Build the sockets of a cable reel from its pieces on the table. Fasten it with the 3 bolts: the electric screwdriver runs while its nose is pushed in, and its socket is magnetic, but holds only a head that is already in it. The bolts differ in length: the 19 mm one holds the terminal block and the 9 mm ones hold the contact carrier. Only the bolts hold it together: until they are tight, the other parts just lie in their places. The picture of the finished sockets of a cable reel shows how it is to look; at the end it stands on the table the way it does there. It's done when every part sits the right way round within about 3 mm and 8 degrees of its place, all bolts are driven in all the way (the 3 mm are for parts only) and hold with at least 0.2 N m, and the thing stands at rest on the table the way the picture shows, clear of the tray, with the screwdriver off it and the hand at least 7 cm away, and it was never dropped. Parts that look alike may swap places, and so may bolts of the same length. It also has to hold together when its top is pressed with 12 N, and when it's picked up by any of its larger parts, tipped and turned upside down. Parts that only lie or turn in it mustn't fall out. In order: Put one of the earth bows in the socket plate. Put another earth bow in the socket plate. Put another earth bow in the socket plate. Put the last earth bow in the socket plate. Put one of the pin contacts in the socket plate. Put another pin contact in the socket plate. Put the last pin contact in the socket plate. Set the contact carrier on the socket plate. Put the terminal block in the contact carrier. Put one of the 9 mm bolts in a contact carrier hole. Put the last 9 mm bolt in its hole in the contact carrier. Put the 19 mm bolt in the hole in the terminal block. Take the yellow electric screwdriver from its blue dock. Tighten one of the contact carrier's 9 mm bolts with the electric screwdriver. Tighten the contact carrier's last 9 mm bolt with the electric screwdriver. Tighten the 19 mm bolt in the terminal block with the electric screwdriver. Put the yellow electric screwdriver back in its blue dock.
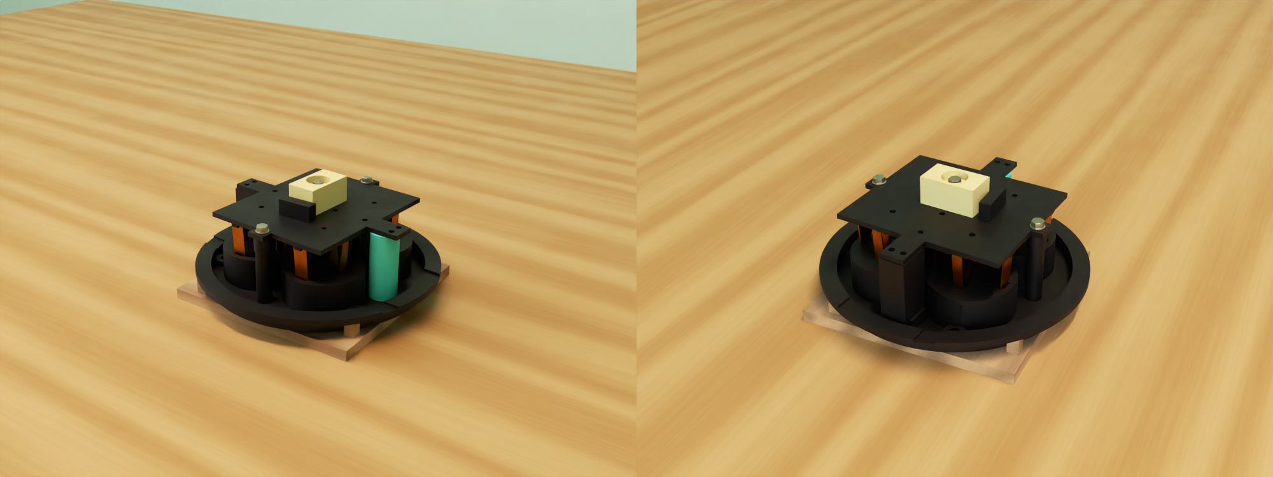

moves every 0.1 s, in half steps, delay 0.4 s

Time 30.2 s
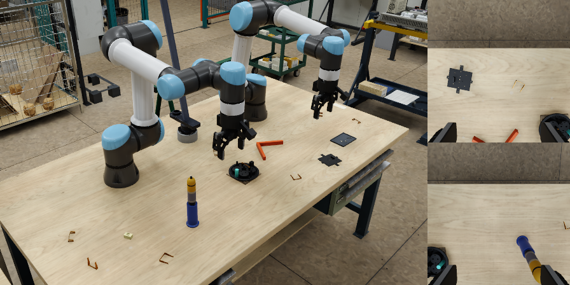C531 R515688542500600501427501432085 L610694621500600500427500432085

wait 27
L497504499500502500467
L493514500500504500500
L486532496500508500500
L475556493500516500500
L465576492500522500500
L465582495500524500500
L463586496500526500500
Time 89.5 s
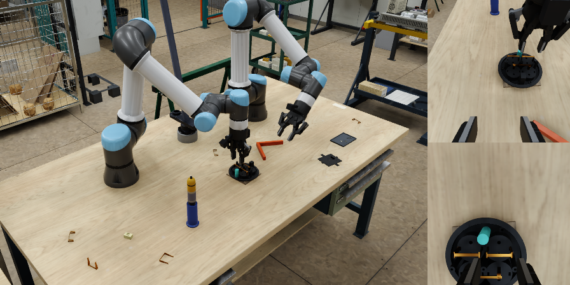C531 R527747622500600500434500575040 L578730640449572454432499573047

R498428429501516502500
R498432420501518502500
R495438415499520503500
R493442409498522501500
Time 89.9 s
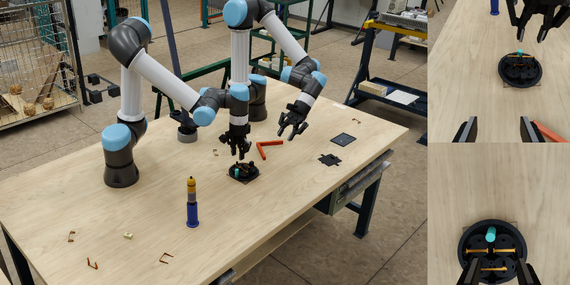C531 R526738618501600500437501577040 L578730640449572453432499573047

R489454405500524500500
R485468402501524502500
R479480401499524503500
R476492398498524501500
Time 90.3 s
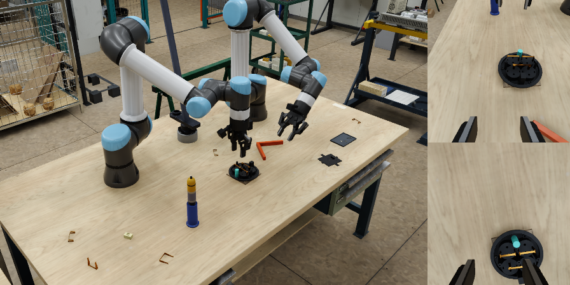C531 R526724600500600500448500585052 L578730640449572453432499573047

R472500400498524501500
R469506402498524501500
R462506407498524501500
R456504408498524501500
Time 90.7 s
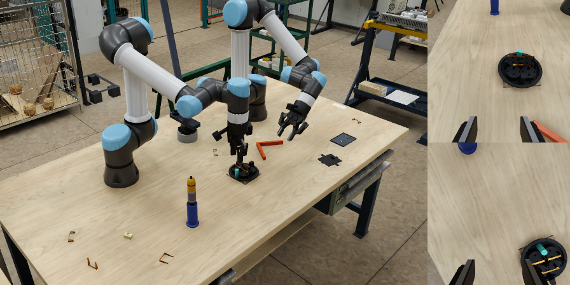C531 R522717579500600501464499593052 L578730640449572453432499573047

R451502408500524500500
R449500409500526500500
R446500411498524501500
R442500411498524501500
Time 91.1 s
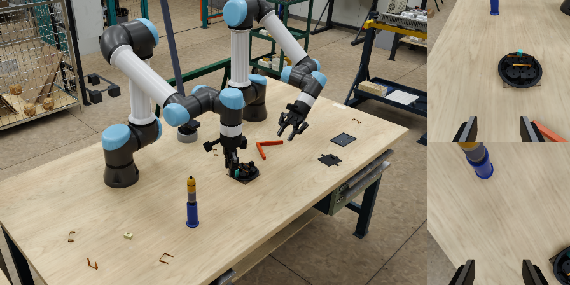C531 R515718558500600501482499598052 L578730640449572453432499573047

R435500413498524501500
R431502413498524501500
R430512420498524501500
R429526426500524500500
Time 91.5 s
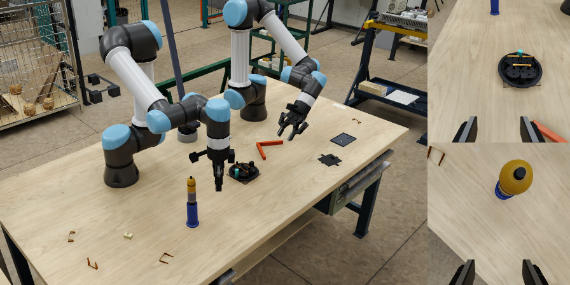C531 R503718539501600501500499600052 L578730640449572453432499573047

R429540433500522500500
R433550440499520503500
R430558443499520503500
R430562448498520501500
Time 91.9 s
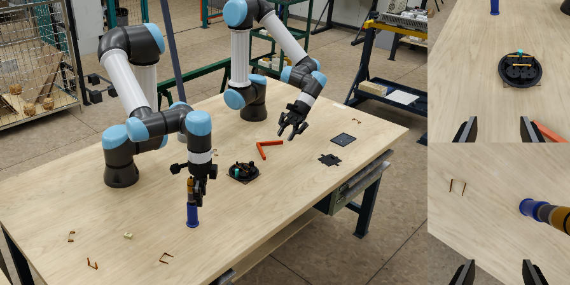C531 R488720520501600501519499598052 L578730640449572453432499573047

R437566456498518501500
R443570461498516501500
R458572471498512501500
R479568484
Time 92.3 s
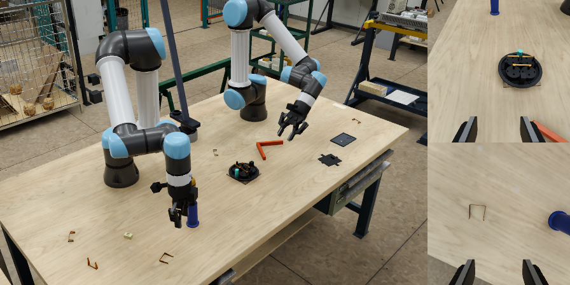C531 R473731507501600502534498594052 L578730640449572453432499573047

R493554495
R500532500
R503516501
hold
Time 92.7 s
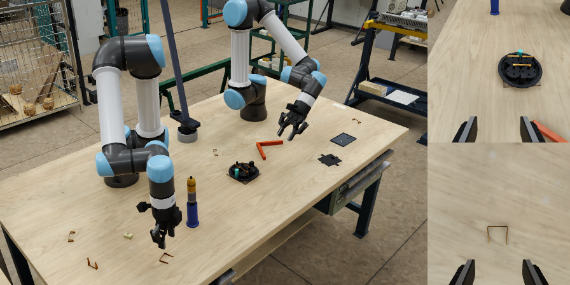C531 R462746499501600501544498590052 L578730640449572453432499573047

hold
hold
hold
hold
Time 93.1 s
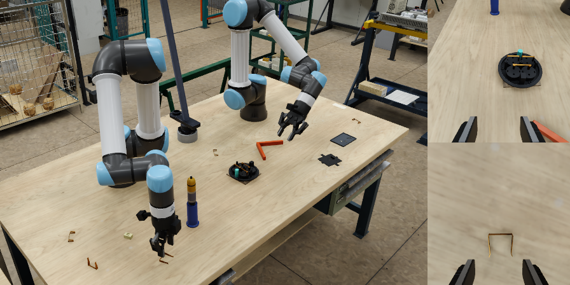C531 R462752499500600501544499590052 L578730640449572454432499573047

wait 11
R500508500
R498520501
R499532503
R502538503
R504538502
R502532499
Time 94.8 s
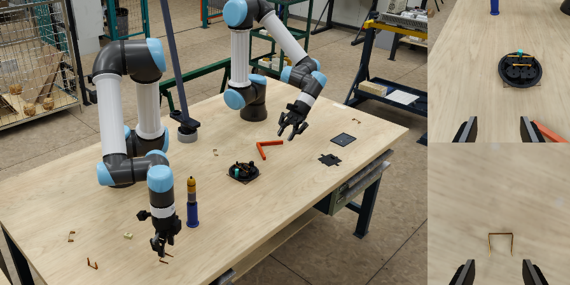C531 R462753499500600501544499590052 L578730640449572454432499573047

R500522500
R500512500
R500504500
hold
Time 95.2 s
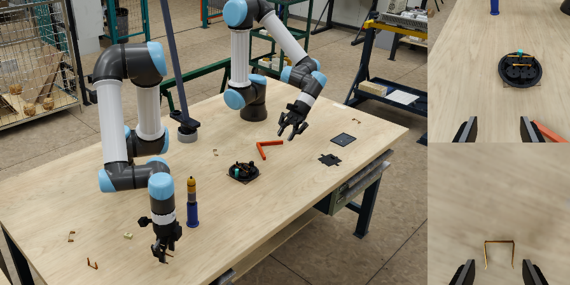C531 R462760500500600501544499590052 L578730640449572454432499573047

hold
R500500500500500500478
hold
hold
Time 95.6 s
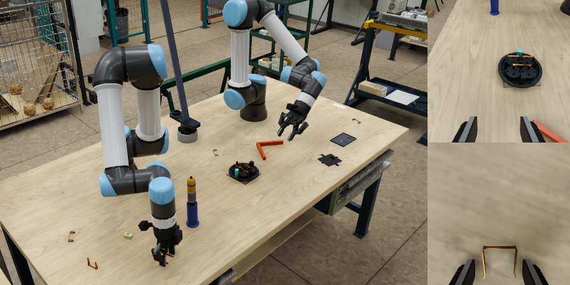C531 R462764500500600501544499590052 L578730640449572454432499573047

hold
hold
hold
hold
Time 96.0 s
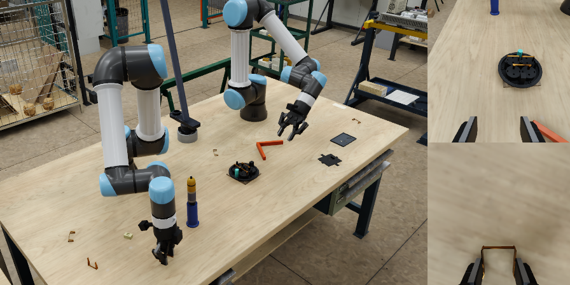C531 R462763500500600501543499590035 L578730640449572454432499573047

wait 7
R500498500 L499500498501498502504
R500484500 L497498490507492505500
R501464502499498498500 L492496479516486512496
R508434502499492498500 L486494464531474521500
R520418507500480496500 L479492452542464529500
R545426518499460491500 L477490444548458530500
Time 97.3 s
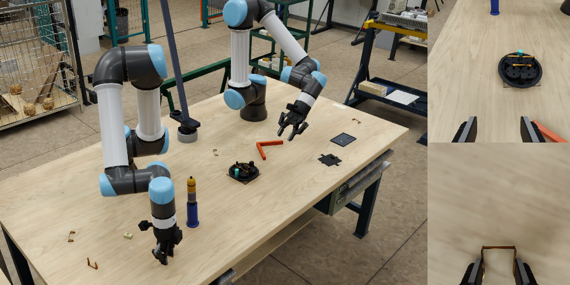C531 R462763500500600501544499590034 L578730640449572453432498573053

R565452529499442487500 L479490443550456531500
R577468534496430486500 L480490442552454530500
R580480534494428485500 L480490442553454527500
R580486534491428484500 L478488441553454527500
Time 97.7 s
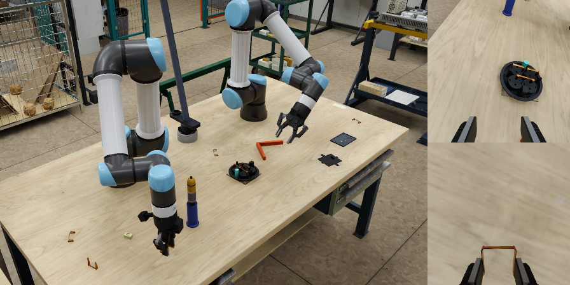C531 R464751500502600500537500593034 L575728633446574460421473556049

R580486534490428483500 L478488441554454524500
R578484535487428482500 L479488440554454522500
R579484537485428483500 L480488442556454521500
R576486539483430482500 L480488442556454521500
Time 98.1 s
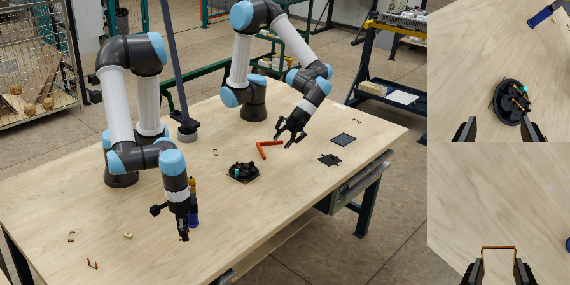C531 R480743507512599500489501599034 L570726620442576470419442511049

R573488543481430483500 L478490439557452518500
R568490549478430483500 L478490439557454515500
R561490553477432484500 L478490441556456513500
R556492557474434483500 L479490443555456512500
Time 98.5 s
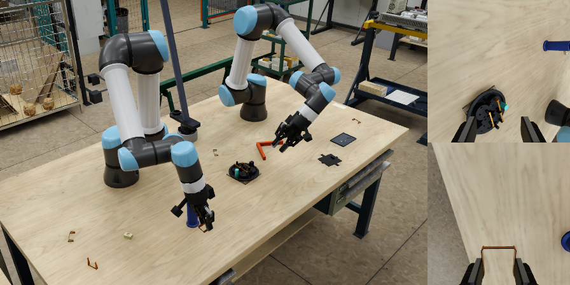C531 R497739515523597500441514580034 L566724608438576482435436459049

R553494559472434484500 L476492447557456511500
R546498563470436485500 L465504448556458509500
R540498565470436485500 L457518453550464506500
R539498572466436485500 L451532468533478504500
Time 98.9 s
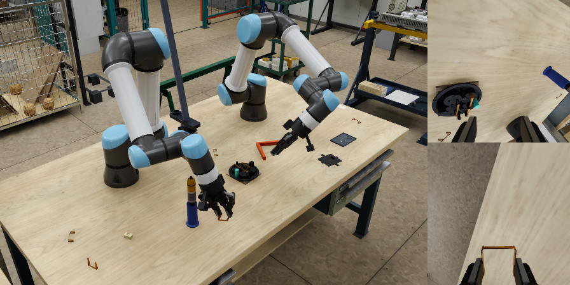C531 R511737525535594499413533536034 L561721594434574492463459417049

R537496576463436484500 L456536484511490503500
R531498577463438484500 L468528497
R526500580463440484500 L480520502
R527502582461442485500
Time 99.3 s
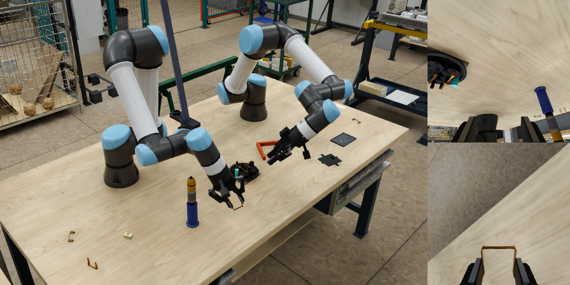C531 R522736539546589499412545483034 L554722583430572502493496400049

R527500579458442487500
R526500577457444486500 L500500500
R526502577457446486500
R522502566462456487500
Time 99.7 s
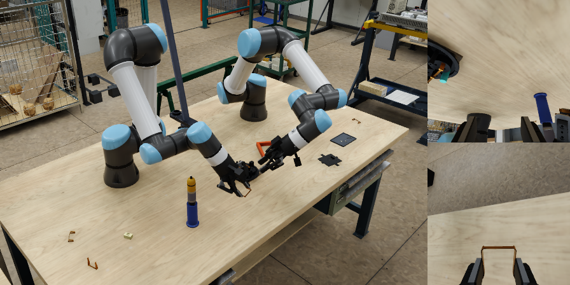C531 R528735556557582498437541434034 L547728581429571503497501400049

R518500554469464490500
R513498539477474492500
R509500523486484496500
R502500511
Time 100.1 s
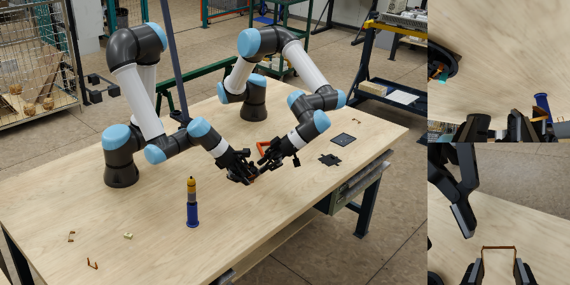C531 R534735573566576498476518405034 L546729582429571502497501400049

R499500503499498498500
hold
hold
hold
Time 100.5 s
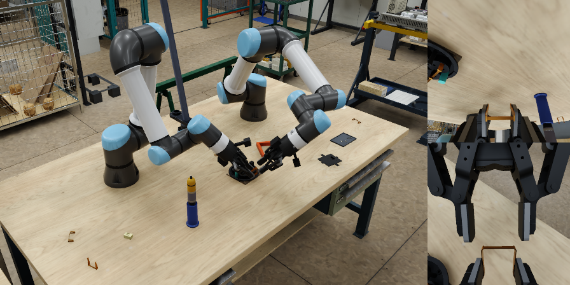C531 R537735582570571498496501400034 L546729582429571502497501400049

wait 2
L496504500
L490510503
L488514503
L489512502
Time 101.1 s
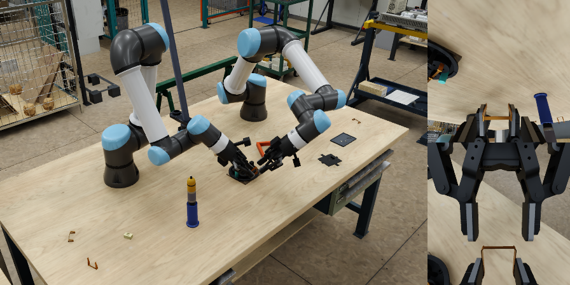C531 R537735582570571498497501400034 L546729582429571502498501400049

L494508501
hold
L500500500
L500500500502498499479
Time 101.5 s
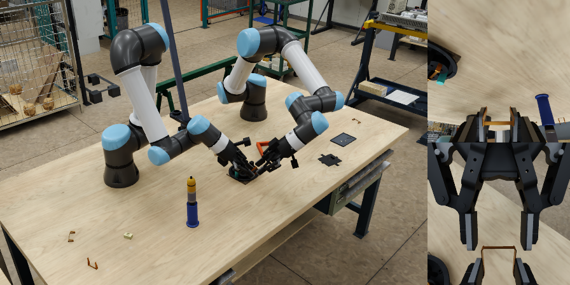C531 R537735582570571498497501400034 L544731582429571502497501400049

hold
L500500500500500500500
hold
hold
